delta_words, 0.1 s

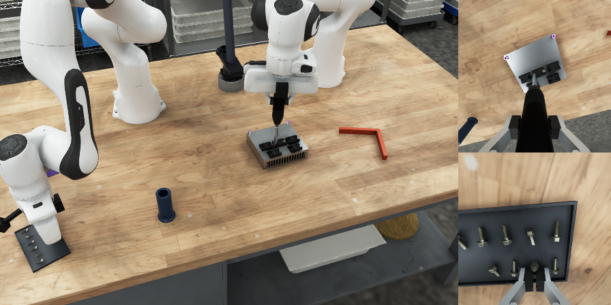R -477 902 695, 0 100 0, -54 0 84, 3. L 142 707 985, 0 100 1, 100 0 -4, 33. Camera 917, 0 68 74, 100 0 0

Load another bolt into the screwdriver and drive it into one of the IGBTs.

R down 1 tipaway 0 open 2 L down 6 close 33
